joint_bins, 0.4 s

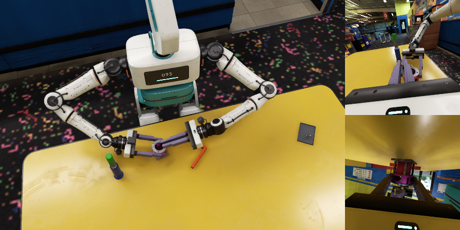R joints 64 73 -103 119 1 27 -127, 367 -89 62, 21 95 -23, -98 21 0, 72. L joints 58 48 -79 116 130 -22 113, 392 -60 136, 6 -98 -20, -100 -6 0, 10. Torso joints 258. Base. Camera 1045 -69 1379, -54 5 -84, 16 99 -5

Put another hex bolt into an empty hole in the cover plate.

128 128 128 128 128 128 128 130 123 110 122 116 120 136 126 0 128 128 128 128
